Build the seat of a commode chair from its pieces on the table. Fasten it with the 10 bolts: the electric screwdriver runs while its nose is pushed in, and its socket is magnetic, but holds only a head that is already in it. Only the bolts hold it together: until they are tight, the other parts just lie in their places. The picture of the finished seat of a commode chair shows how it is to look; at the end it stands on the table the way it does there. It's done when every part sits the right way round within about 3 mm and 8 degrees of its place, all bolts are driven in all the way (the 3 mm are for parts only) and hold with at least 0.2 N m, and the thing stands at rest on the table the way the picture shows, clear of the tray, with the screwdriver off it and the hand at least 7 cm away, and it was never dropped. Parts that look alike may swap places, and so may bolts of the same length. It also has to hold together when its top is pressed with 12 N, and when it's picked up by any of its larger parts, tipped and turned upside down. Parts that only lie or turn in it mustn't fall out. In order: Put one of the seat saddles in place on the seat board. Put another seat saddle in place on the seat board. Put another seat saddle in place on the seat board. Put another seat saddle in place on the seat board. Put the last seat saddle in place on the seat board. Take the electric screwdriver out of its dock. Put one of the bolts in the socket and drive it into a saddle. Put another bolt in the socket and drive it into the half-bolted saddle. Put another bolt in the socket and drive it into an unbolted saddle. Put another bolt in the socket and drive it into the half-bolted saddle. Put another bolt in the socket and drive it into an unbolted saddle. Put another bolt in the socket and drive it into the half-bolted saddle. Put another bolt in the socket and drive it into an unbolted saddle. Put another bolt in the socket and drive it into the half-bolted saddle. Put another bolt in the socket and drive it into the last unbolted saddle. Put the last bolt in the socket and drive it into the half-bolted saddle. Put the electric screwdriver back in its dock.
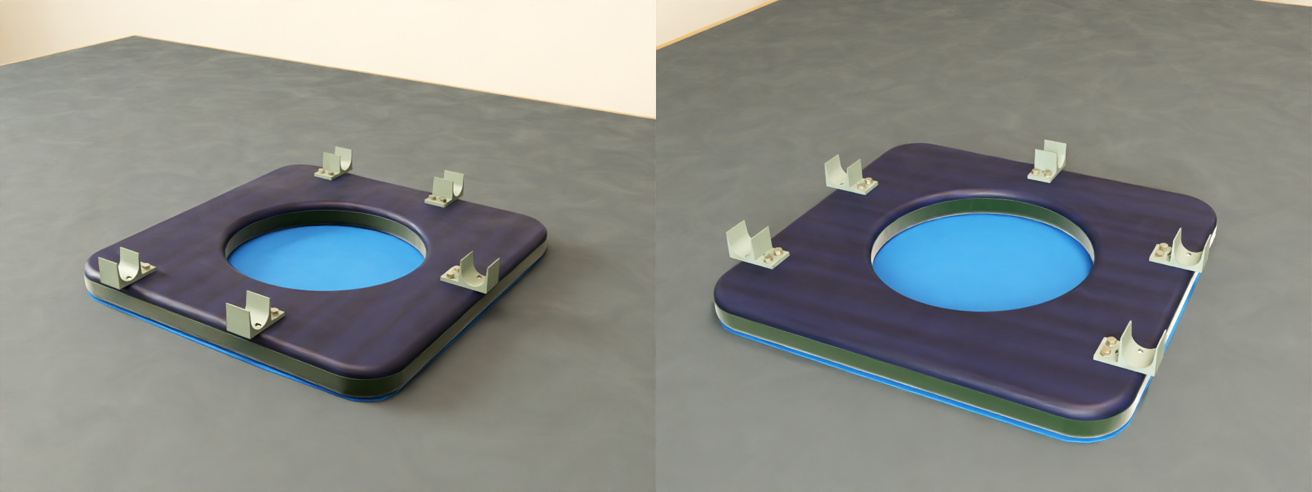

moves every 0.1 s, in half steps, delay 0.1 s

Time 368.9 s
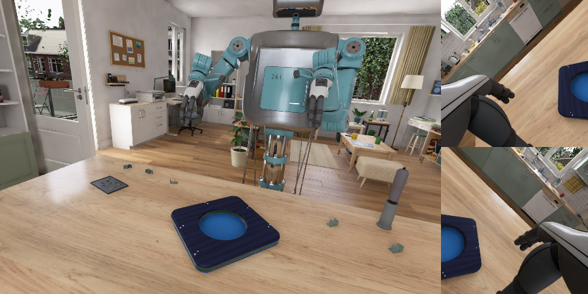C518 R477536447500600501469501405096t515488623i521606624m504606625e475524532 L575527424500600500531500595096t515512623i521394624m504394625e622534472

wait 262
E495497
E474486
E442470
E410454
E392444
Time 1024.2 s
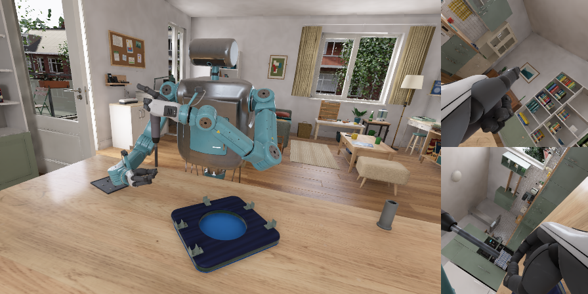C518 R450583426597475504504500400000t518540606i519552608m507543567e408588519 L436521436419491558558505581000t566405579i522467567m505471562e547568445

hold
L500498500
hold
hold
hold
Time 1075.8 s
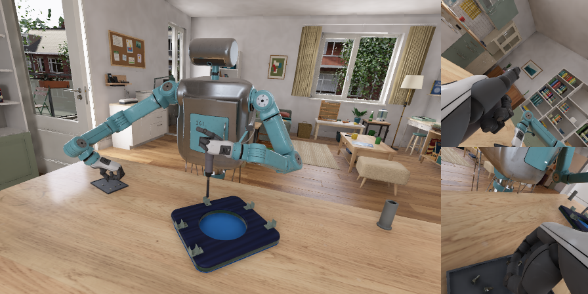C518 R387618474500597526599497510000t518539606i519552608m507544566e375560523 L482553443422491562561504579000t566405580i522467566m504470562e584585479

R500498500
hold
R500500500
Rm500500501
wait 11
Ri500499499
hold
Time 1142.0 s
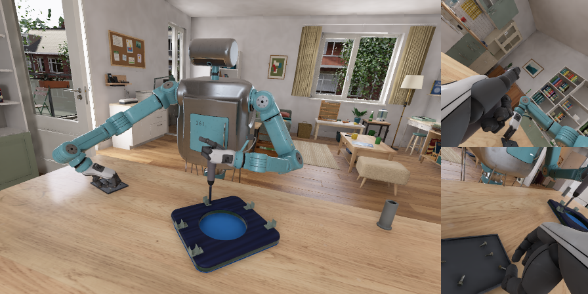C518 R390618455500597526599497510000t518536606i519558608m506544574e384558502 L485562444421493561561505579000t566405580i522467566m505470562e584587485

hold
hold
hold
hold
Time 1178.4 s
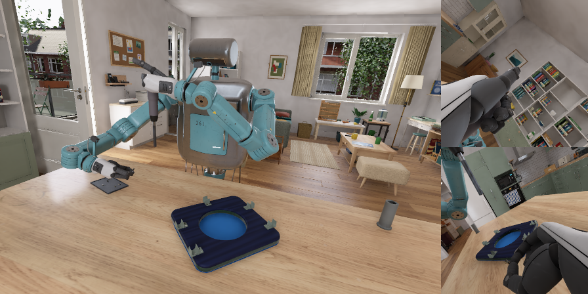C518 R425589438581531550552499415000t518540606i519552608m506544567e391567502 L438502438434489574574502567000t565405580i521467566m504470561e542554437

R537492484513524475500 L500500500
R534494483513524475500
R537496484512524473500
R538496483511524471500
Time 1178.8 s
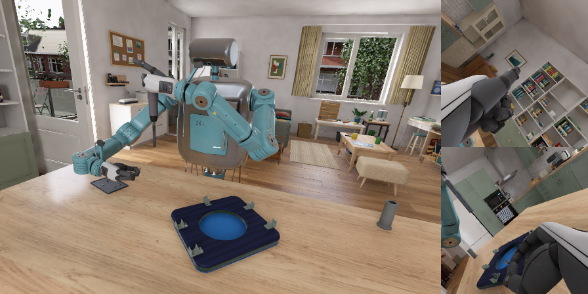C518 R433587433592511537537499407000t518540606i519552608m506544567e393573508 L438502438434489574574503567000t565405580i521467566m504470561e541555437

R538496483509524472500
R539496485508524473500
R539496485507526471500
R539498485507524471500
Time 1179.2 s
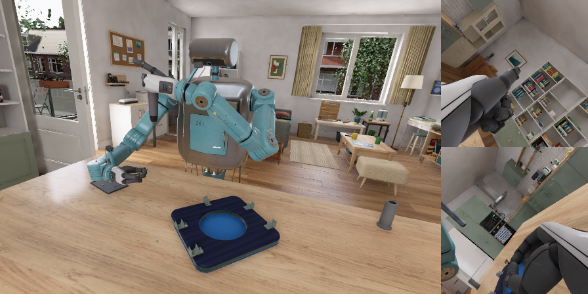C518 R442585429597489520520499402000t518540606i519552608m506544567e400582514 L438502438434489574574503567000t565405580i521467566m504470561e541555437

R536498487506522473500
R532498488503520477500
R523498492502514484500
R515498494500508489500
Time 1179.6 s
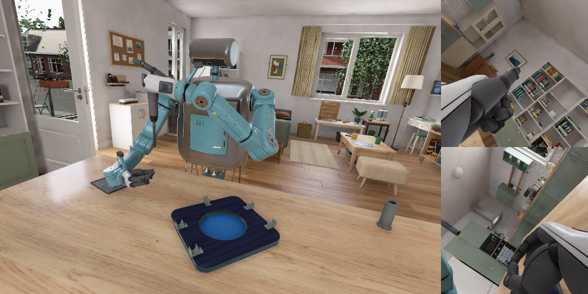C518 R448584426596473506506500400000t518540606i519552608m506544567e408587518 L438502438434489574574503567000t565405580i521467566m504470561e541555437

R507500495500504496500
hold
hold
hold
hold
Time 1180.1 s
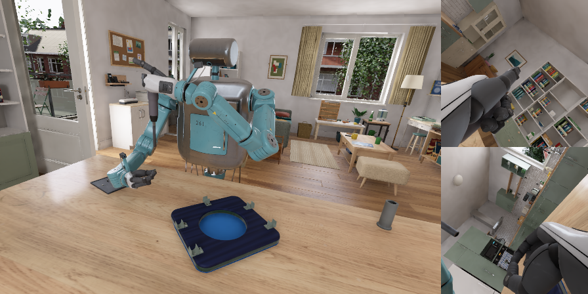C518 R449584426596471504504500400000t518540606i519552608m506544567e410588518 L438502438434489574574503567000t565405580i521467566m504470561e541555437

hold
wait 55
L500500500499498498500
L497508499499494498500
L492518497497486497500
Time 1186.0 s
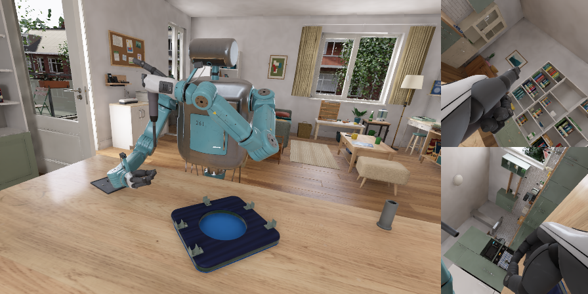C518 R449584426596471504504500400000t518540606i519552608m506544567e409588518 L437504437431490572572503569000t565405580i521467566m504470561e542555438

L486534493496476495500
L483546490496470495500
L483554490496466495500
L483552492496466495500
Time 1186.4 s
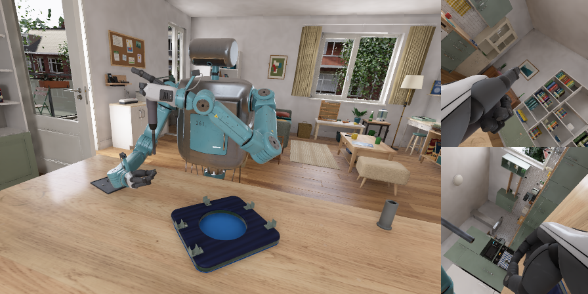C518 R449584425596471504504500400000t518540606i519552608m506544567e409588518 L434513435419493558558503581000t565405580i521467565m504470561e545560440

L486546493498470495500
L490538493498478496500
L494528496
L497516499497496499500
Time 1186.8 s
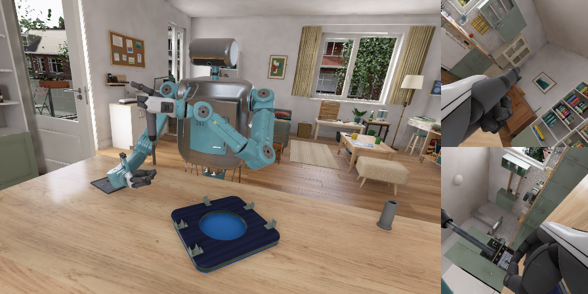C518 R449584426596471504504500400000t518540606i519552608m506544567e409588518 L431521433411495544544502590000t565405580i522467565m504470561e542568446

hold
hold
L501498502499500498500
hold
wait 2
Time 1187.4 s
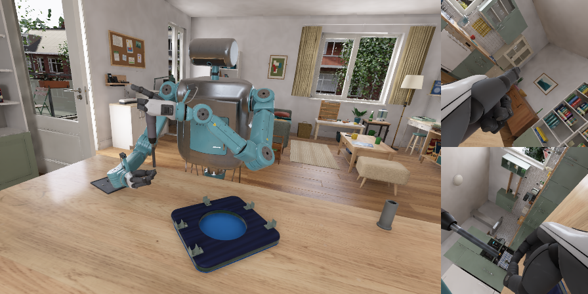C518 R449584426596471504504500400000t518540606i519552608m506544567e409588518 L431522433410495544544503590000t565405580i522467565m505470561e542569447

hold
hold
hold
hold
hold
L500500500
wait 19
Rt501502499
hold
hold
hold
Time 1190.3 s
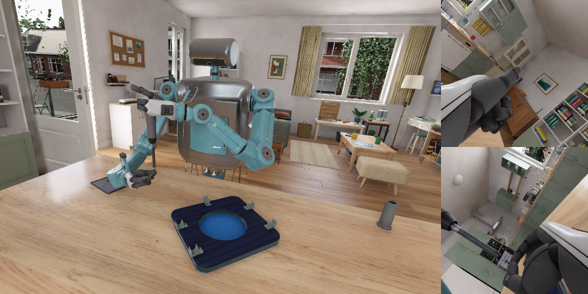C518 R449584426596471504504500400000t518540606i519552608m506544567e409588518 L431522433410495544544503590000t565405580i522467565m505470561e542569447

hold
hold
hold
hold
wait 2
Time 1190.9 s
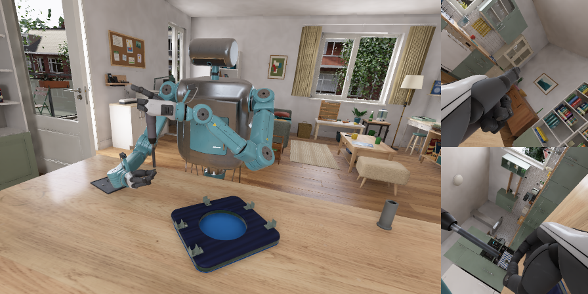C518 R449584426596471504504500400000t518540606i519552608m506544567e409588518 L431522433410495544544503590000t565405580i522467565m505470561e542569447

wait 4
L501502502
L501504502
L501508502
L503508501
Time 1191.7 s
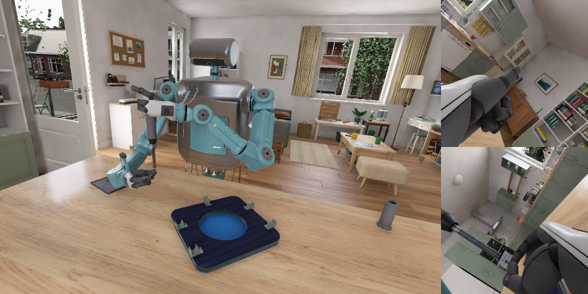C518 R449584426596471504504500400000t518540606i519552608m506544567e409588518 L431523434410495544544503590000t565405580i522467565m505470561e542570447

L500506500
L500504500
L498504501
L501504502
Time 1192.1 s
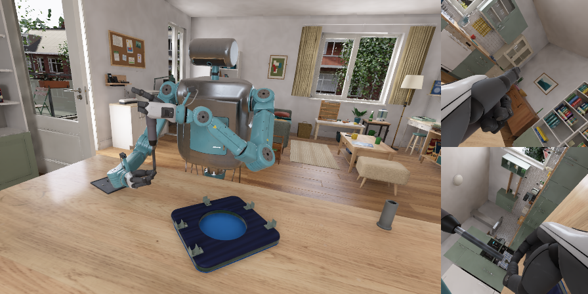C518 R449584426596471504504500400000t518540606i519552608m506544567e409588518 L431524433410495544544503590000t565405580i522467565m505470561e543570448

hold
hold
L499500498499496498500
L498500496499492498500
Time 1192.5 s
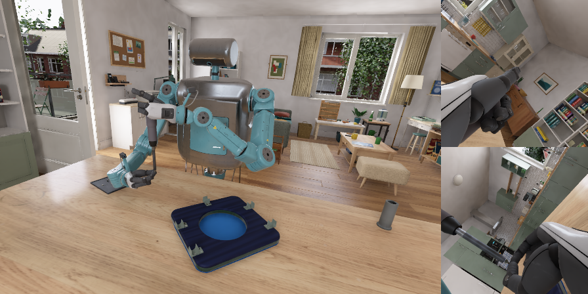C518 R449584425596471504504500400000t518540606i519552608m506544567e409588518 L431525433410496542542503591000t565405580i522467565m505470561e542571448

L497500497499490498500
L497500499500492500500
Ri501498498 L498500501500500500500
L499498503499508498500
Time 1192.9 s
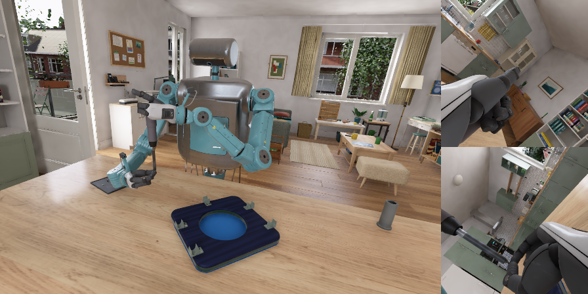C518 R449584426596471504504500400000t518540606i519552608m506544567e409588518 L430525433408495539539503592000t565405580i522467565m505470561e540573451

L502500504499512498500
Rt500502499i500498499 L503500503499512498500e522478475
R501498502 L504500505499512498500
L504500505499512498500
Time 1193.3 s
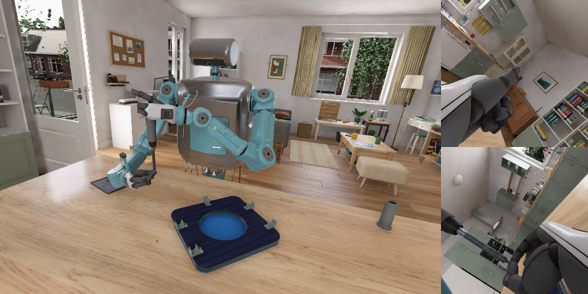C518 R449584426596471504504500400000t518540606i519552608m506544567e409588519 L431525434412496547547503588000t565405580i522467565m505470561e544569446

L501500502500504500500
R500500500 L499500498500496500500
L498496496499490498500
L499492498499490498500
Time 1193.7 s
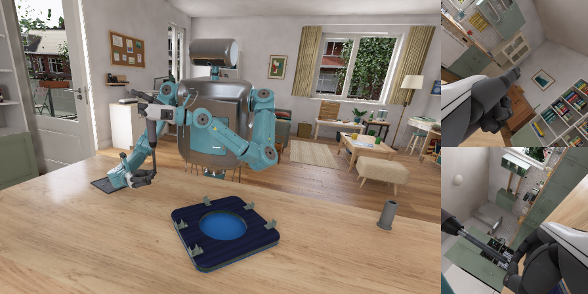C518 R449584426596471504504500400000t518540606i519552608m506544567e409588519 L431525434411496545545502589000t565405580i522467565m505470561e544570447

L499490498
L500492500
Rt500502499 L500494500
hold
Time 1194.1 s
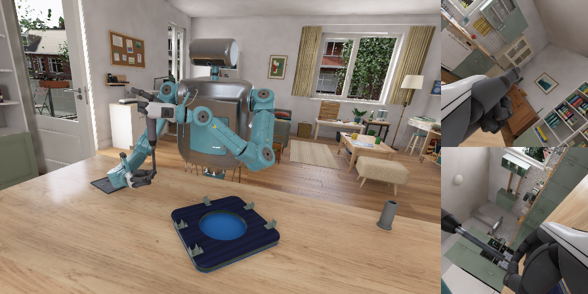C518 R449584426596471504504500400000t518540606i519551607m506544567e409588519 L431524433410495544544502590000t565405580i522467565m505470561e542570447

hold
R500502500
hold
hold
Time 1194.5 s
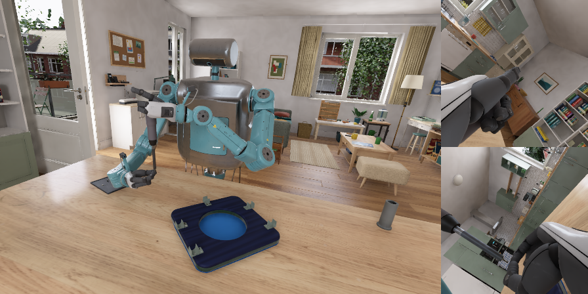C518 R449584426596471504504500400000t518541606i519551607m506544567e409588518 L431524433410495544544502590000t565405580i522467565m505470561e542570447

hold
hold
hold
hold
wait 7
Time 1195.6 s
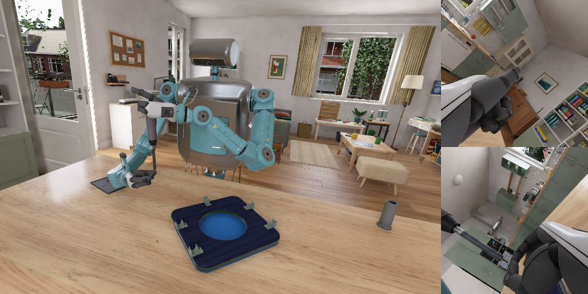C518 R449584426596471504504500400000t518541606i519551607m506544567e409588518 L431524433410495544544502590000t565405580i522467565m505470561e542570447

hold
hold
hold
hold
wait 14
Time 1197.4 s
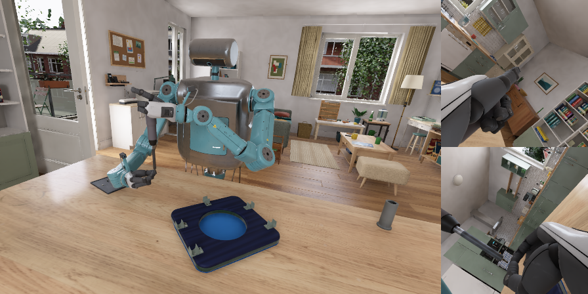C518 R449584426596471504504500400000t518541606i519551607m506544567e409588518 L431524433410495544544502590000t565405580i522467565m505470561e542570447

hold
hold
hold
hold
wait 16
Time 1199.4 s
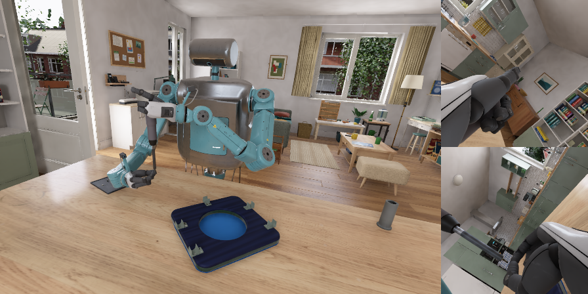C518 R449584426596471504504500400000t518541606i519551607m506544567e409588518 L431524433410495544544502590000t565405580i522467565m505470561e542570447

hold
hold
hold
hold
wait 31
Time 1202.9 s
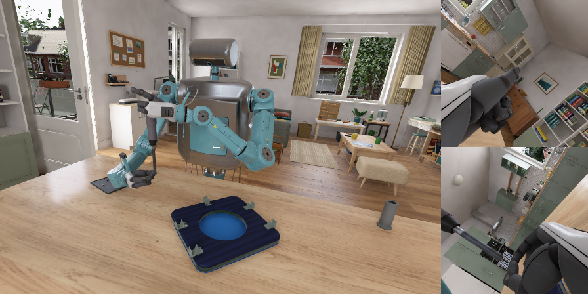C518 R449584426596471504504500400000t518541606i519551607m506544567e409588518 L431524433410495544544502590000t565405580i522467565m505470561e542570447

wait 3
Rt500501499
Rt500499500i500502500m500500502
Rt499496500i499506500m500501504
Rt500494501i499507501m500501504
Rm500501503
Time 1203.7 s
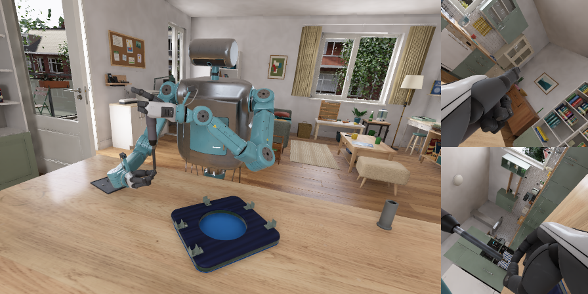C518 R449584426596471504504500400000t518536606i519557608m506545571e409588518 L431524433410495544544502590000t565405580i522467565m505470561e542570447

Rm500500502
Rt500499500i500501500
Rm500499501
Rm500499501
R498500501
R494502501m500500501 L498494501
R487508499 L498490501
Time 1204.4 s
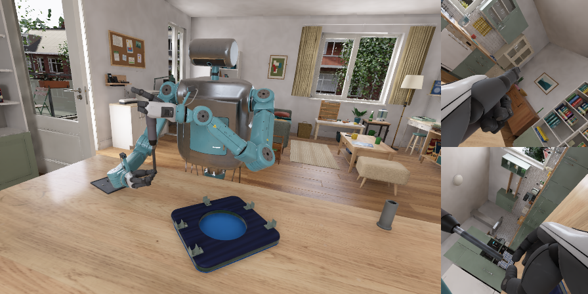C518 R449584426596471504504500400002t518534606i519559608m506544574e409588518 L431524433410495544544502590000t565405580i522467565m505470561e542570447

R476512504500500504500t500501499i500499499 L500488500
R463518514499500513500t500503499i500498499m500500498 L504492498
R449522527499500527500i500498499m500500497 L507504495500496500500
R439524540498498540500m500500497 L512526488500494500500
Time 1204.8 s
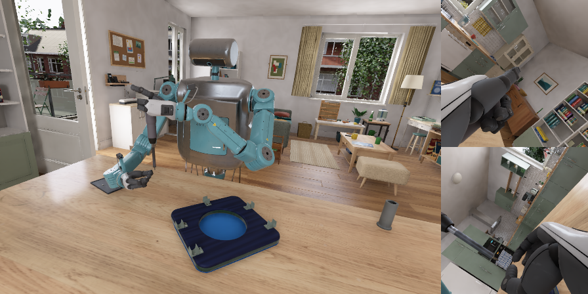C518 R443587427597477504504500400000t518536606i519558607m506544573e404587521 L431522433410495544544502590000t565405580i522467565m505470561e542570447

R432522549496498550500t500499501i500501501m500500502e424468546 L523538477498494501500
R430524555496498556500m500500502 L539538459498494501500
R429526557495498559500 L551528443e568486485
R427526558495498559500m500500501 L559516430500496500500e577464471
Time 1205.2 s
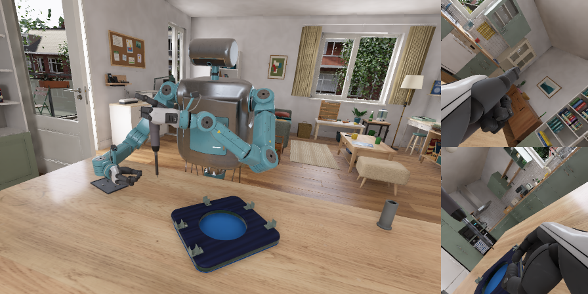C518 R428594438599515505505499400000t518536606i519558608m507544573e389579532 L437530427408494540540503592000t565405580i522467565m505470561e552571448

R428526560496498561500 L565504424
R431526561496498561500 L567498423
R433524562495498559500 L569496424499498498500
R435524557494498557500 L570498421e556454488
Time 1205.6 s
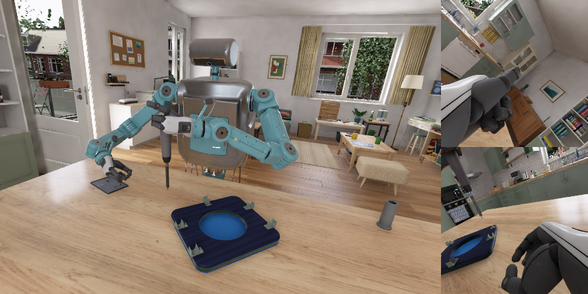C518 R411602452580560505507499400000t518536607i519558608m507544574e377568545 L452531409408494538538503593000t565405580i522467565m505470561e569558441

R436524554494498557500 L569498419501498497500
R434528558495500559500 L568496422500498500500
R435528557494500557500e467418554 L566502425
R446530550494500551500 L560514432500498500500
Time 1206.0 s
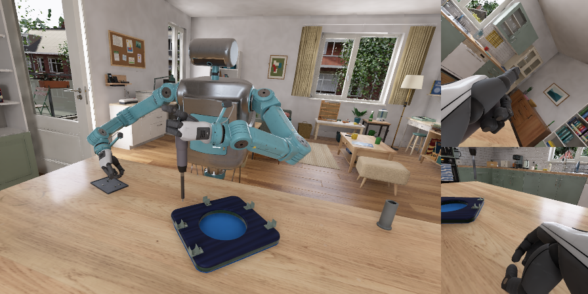C518 R397608463552585502508498400000t518536607i519558608m507544574e370553558 L465530394407494536536503593000t565405580i522467565m505470561e572559442

R460534539496498541500 L549530443500496500500
R477536528497498528500 L536554458500494500500
R488532518498500516500 L525570472500494500500
R498524510 L514574483500494500500
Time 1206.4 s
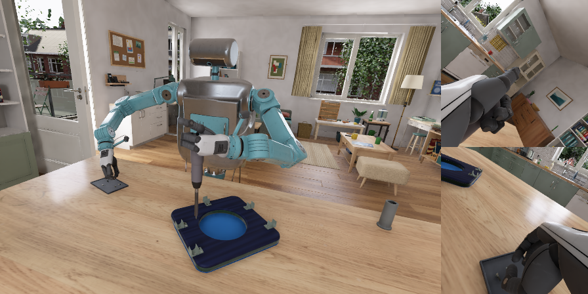C518 R389616470527596499509497400000t518536607i519558608m507544574e368545562 L476541382406493533533503594000t565405580i522467565m505470561e570565446

R503516503 L508568492
L504554498
L502538499
R500500500 L502524499499498498500
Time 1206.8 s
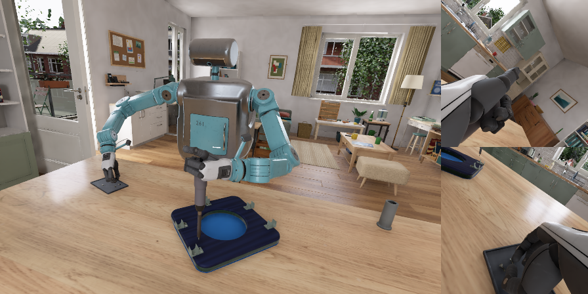C518 R389618471527596500509497400000t518536607i519558608m507544574e369547562 L477553381405492531531503595000t565405580i522467565m505470561e567571449

L500514500
hold
hold
hold
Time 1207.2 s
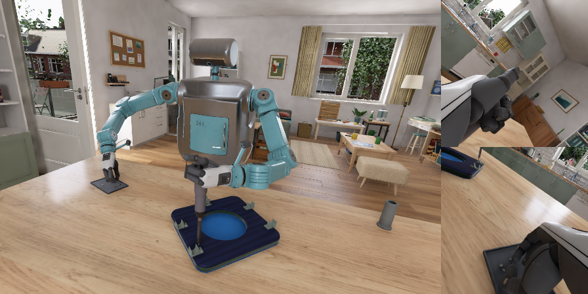C518 R389618471527596500509497400000t518536607i519558608m507544574e369547562 L477555381405492531531503595000t565405580i522467565m505470561e566572450

hold
hold
hold
hold
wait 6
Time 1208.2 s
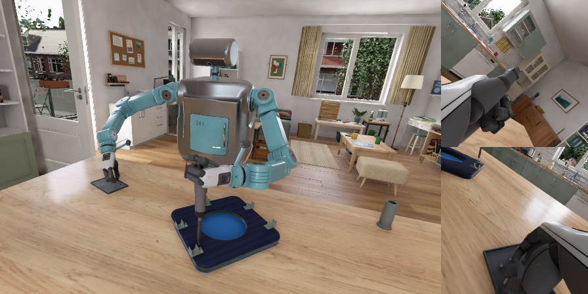C518 R389618471527596500509497400000t518536607i519558608m507544574e369547562 L477555381405492531531503595000t565405580i522467565m505470561e566572450

hold
hold
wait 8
L500500504
L501502508
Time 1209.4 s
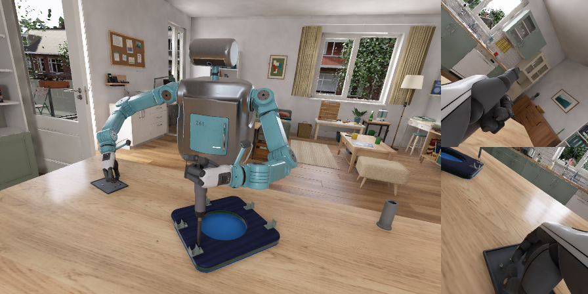C518 R389618471527596500509497400000t518536607i519558608m507544574e369547562 L477555381405492531531503595000t565405580i522467565m505470561e566572450

L501504508
L502504504
L500504500
L499504498
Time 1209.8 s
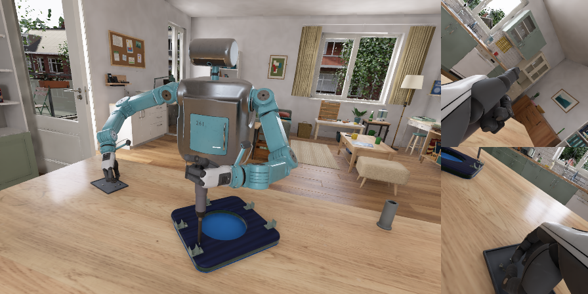C518 R389618471527596500509497400000t518536607i519558608m507544574e369547562 L477556382405492531531503595000t565405580i522467565m505470561e567573451

L501504497
L502504495
L500504496
L499504498
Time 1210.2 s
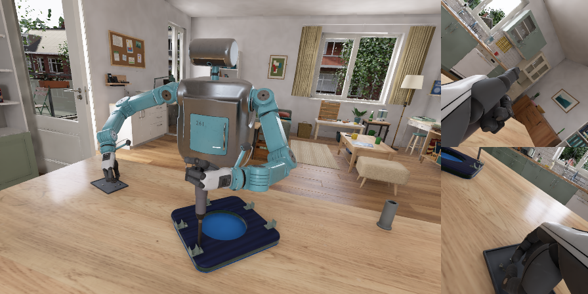C518 R389618471527596500509497400000t518536607i519558608m507544574e369547562 L477557381405492531531503595000t565405580i522467565m505470561e566573451

L499504498
L500506500
L500504500
L501506502
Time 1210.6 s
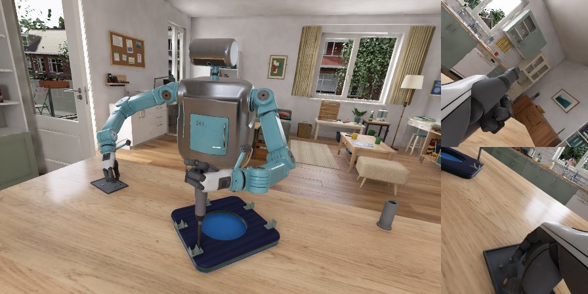C518 R389618471527596500509497400000t518536607i519558608m507544574e369547562 L477558381405493531531503595000t565405580i522467565m505470561e565573451

L500498500
hold
hold
hold
hold
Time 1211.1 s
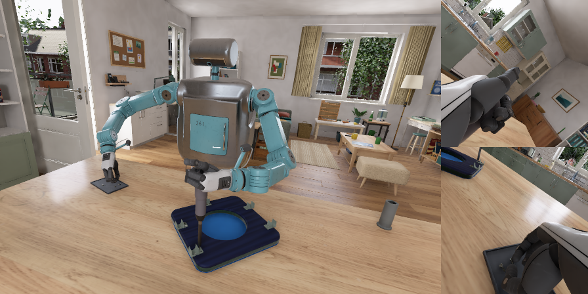C518 R389618471527596500509497400000t518536607i519558608m507544574e369547562 L477558381405493531531503595000t565405580i522467565m505470561e566573451

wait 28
L500498500
L502494499
L501490497
L501494497
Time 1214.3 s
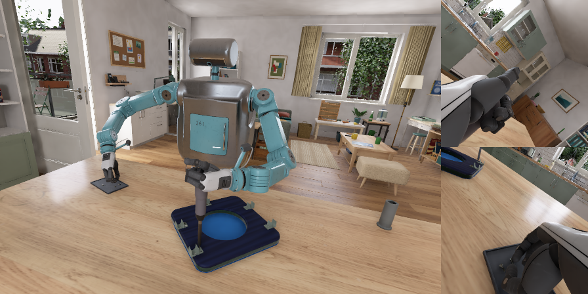C518 R389618471527596500509497400000t518536607i519558608m507544574e369547562 L477557381405492531531503595000t565405580i522467565m505470561e566573451

L500500500
L500504500
L500504500
L501504502
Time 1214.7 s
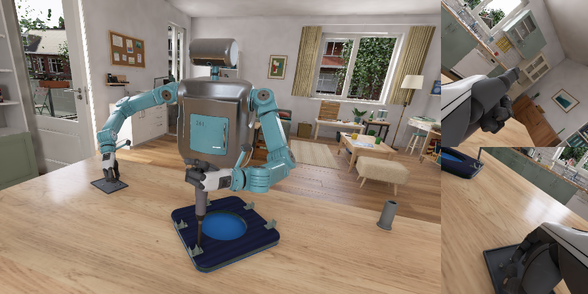C518 R389618471527596500509497400000t518536607i519558608m507544574e369547562 L477557380405492531531503595000t565405580i522467565m505470561e565573451

L499504503
L498504501
L500508500
L500498500
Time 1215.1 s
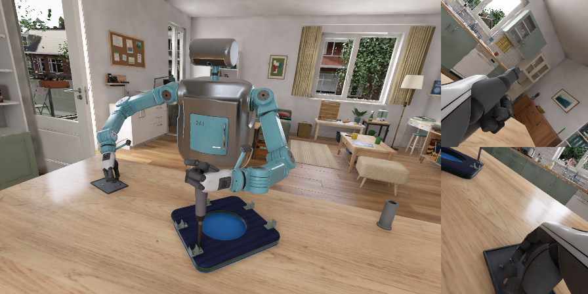C518 R389618471527596500509497400000t518536607i519558608m507544574e369547562 L477558381405493531531503595000t565405580i522467565m505470561e565573451

L500498500
hold
hold
hold
hold
